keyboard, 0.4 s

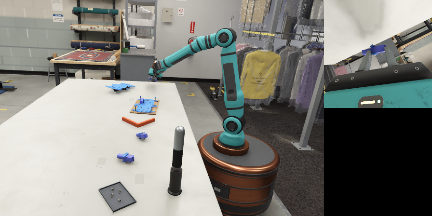R -60 469 2045, -28 59 76, -95 -27 -15, 37. Base. Camera 534, 2 34 94, 100 -5 0

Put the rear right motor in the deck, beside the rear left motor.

> a6 r45 s61 k3 q4 l15 x10
